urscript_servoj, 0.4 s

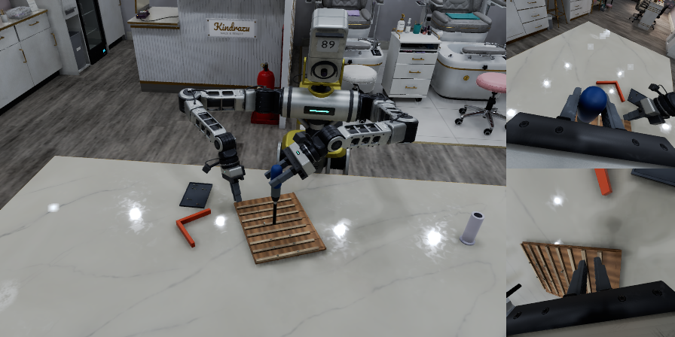R joints 106 77 -114 122 -94 57 -77, 420 -270 63, 32 26 -91, -78 -48 -40, 14. L joints 102 11 -89 69 -70 39 -11, 575 -136 275, 35 -78 -53, -91 -41 0, 34. Torso joints 289. Base. Camera 1492 -57 940, -82 -12 -57, -15 99 0
servoj([1.8450, 1.3352, -1.9827, 2.1217, -1.6389, 0.9956, -1.3374]) # right
rq_move(222) # right
servoj([1.7878, 0.1934, -1.5613, 1.2088, -1.2224, 0.6861, -0.1925]) # left
rq_move(176) # left
set_torso([0.289])
set_base([0.000, 0.000, 0.0000])

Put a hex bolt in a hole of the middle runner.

servoj([1.7950, 1.6154, -1.9500, 1.9139, -1.1097, 1.1013, -1.6899]) # right
servoj([1.7898, 0.1943, -1.5610, 1.2098, -1.2222, 0.6868, -0.1912]) # left
rq_move(254) # left
